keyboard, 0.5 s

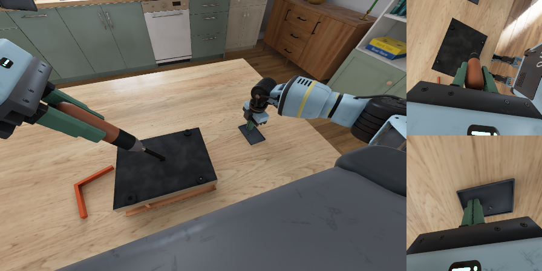R 219 533 452, 0 100 1, 38 1 -93, 2. L -178 183 157, 43 89 15, 45 -7 -89, 32. Base. Head -18 53. Camera 549, 0 80 60, 100 0 0

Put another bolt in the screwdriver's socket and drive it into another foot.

R> a10 r33 s10 k1 j2 x2 L> x32
